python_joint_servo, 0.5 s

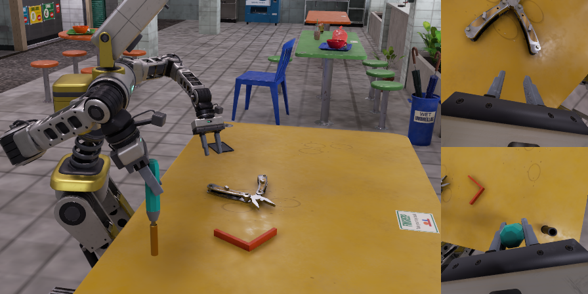R joints 101 123 -72 95 -77 94 -32, 213 -613 296, 47 6 -88, 12 -99 -1, 30. L joints 86 58 -104 125 -101 47 -1, 383 112 105, 18 -47 -87, -94 -35 0, 40. Torso joints 375. Base. Camera 271 -1623 747, 7 94 -34, 100 -7 1
right.servo_j([1.755, 2.153, -1.248, 1.665, -1.345, 1.647, -0.557])
right.gripper.move(0.030)
left.servo_j([1.509, 1.005, -1.814, 2.176, -1.766, 0.826, -0.015])
left.gripper.move(0.040)
torso.move(0.375)
base.move(0.000, 0.000, 0.000)

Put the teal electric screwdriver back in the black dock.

right.servo_j([1.652, 2.021, -1.122, 1.219, -1.503, 1.647, -0.585])
right.gripper.move(0.020)
left.servo_j([1.508, 1.007, -1.807, 2.178, -1.761, 0.831, -0.018])
torso.move(0.373)
